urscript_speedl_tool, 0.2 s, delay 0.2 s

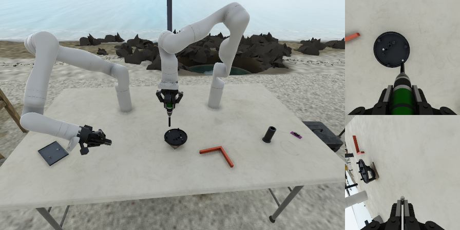R -320 640 579, 72 65 26, -66 75 -6, 2. L -4 493 704, 1 100 5, -100 1 8, 30. Camera 741, 1 62 78, 100 -2 0

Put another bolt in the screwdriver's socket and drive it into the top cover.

speedl(in_tool([0.033, -0.072, 0.084, 0.34, 0.07, -1.14]), a=5) # right
rq_move(249) # right
speedl(in_tool([0.000, 0.000, 0.000, 0.00, 0.00, 0.00]), a=5) # left
rq_move(255) # left
